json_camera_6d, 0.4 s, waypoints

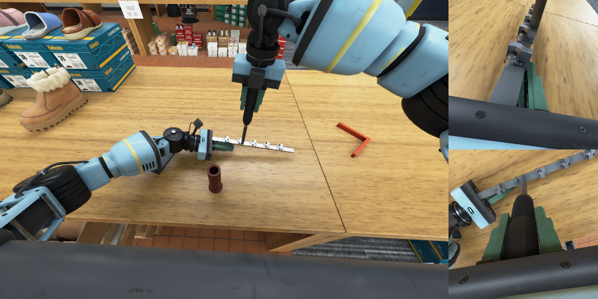R 72 -123 433, -6 61 79, 97 21 -9, 28. L 24 -9 587, 97 11 20, 3 80 -60, 2. Base. Camera 1258, 0 -60 -80
{"right": {"position": [0.072, -0.123, 0.433], "rotation": [0.217, -0.763, 0.609, 0.975, 0.205, -0.091], "gripper": 0.028}, "left": {"position": [0.024, -0.009, 0.587], "rotation": [0.230, -0.591, -0.773, 0.031, 0.799, -0.601], "gripper": 0.002}, "base": [0.000, 0.000, 0.000]}

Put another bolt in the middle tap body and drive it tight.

{"right": {"position": [0.067, -0.123, 0.433], "rotation": [0.216, -0.762, 0.611, 0.970, 0.237, -0.048], "gripper": 0.000}, "left": {"position": [0.027, -0.006, 0.587], "rotation": [0.246, -0.586, -0.772, 0.022, 0.800, -0.600], "gripper": 0.000}, "base": [0.000, 0.000, 0.000]}
